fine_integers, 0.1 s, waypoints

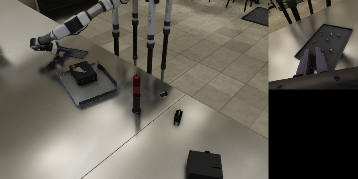R 492 -297 20, -75 51 -42, 56 83 0, 12. Base. Camera 1429 884 856, -64 -42 -64, -55 83 0
49152,-29660,2043,-5928,-19366,-3763,1243,0,0,0

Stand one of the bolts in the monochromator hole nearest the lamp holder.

49315,-29549,2042,-5928,-19365,-3762,1243,-8,-58,0
